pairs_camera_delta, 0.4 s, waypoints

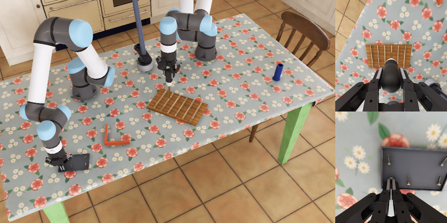R -515 266 1620, 1 68 73, 99 -12 10, 2. L 7 -196 1674, 2 69 72, -89 -31 32, 36. Camera 2151, -1 -68 -73

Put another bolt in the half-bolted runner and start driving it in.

R: position x=+83 y=-117 z=-45 rotation rx=+9.8 ry=-2.9 rz=-0.5 grip=-1 | L: position x=+0 y=-1 z=-1 grip=-9
